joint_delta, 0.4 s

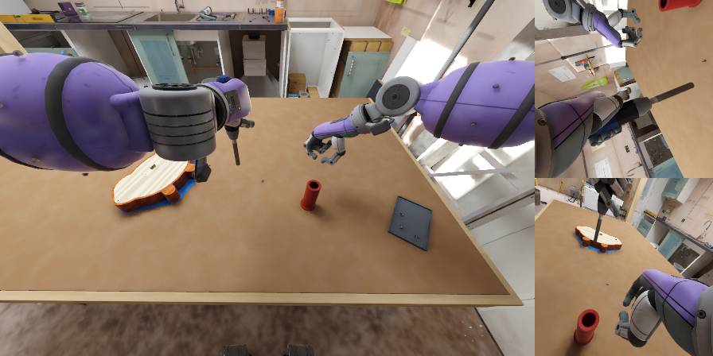R joints 126 52 -108 96 112 -43 -15, 539 -141 897, -16 10 -98, 62 78 -2, 3, tips 18 34 106, 18 60 108, 7 43 75, -10 41 66. L joints 124 42 -94 132 19 -84 12, 558 107 1049, 77 53 -36, -55 83 4, 0, tips 64 -97 79, 21 -41 85, 6 -36 75, -11 -34 68. Torso joints 378. Base. Head 0 50. Camera 180 0 1253, 64 0 -77, 0 -100 0

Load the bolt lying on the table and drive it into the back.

R373361544338558515398501t500500500i500500500m500500500r500500500 L467660504506478637443501t500501500i501501494m500498495r500499496 T510 B500500500
